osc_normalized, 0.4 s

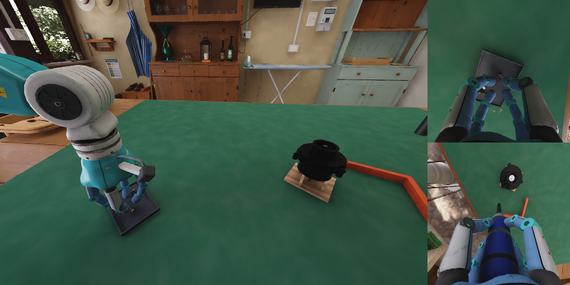R 366 -305 340, -1 0 -100, 36 -93 0, 28, tips 0 -21 122, 21 0 122, 0 21 123, -21 0 122. L 370 182 31, 0 1 -100, -92 -38 0, 20, tips 0 17 123, 17 0 123, 0 -17 123, -17 0 123. Base. Head 0 32. Camera 167 0 297, 85 0 -53, 0 -100 0

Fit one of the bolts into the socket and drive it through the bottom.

[0.101, 0.127, -0.091, 0.161, -0.082, 0.000, 0.79, 0.000, 0.000, 0.000, 0.000, 0.000, 0.000, 0.000, 0.000, 0.000, 0.000, 0.000, 0.000, 0.003, 0.008, -0.014, -0.006, 0.002, -0.053, 0.68, 0.000, 0.000, 0.000, 0.000, 0.000, 0.000, 0.000, 0.000, 0.000, 0.000, 0.000, 0.000, 0.000, 0.000, 0.000, 0.000, 0.000]
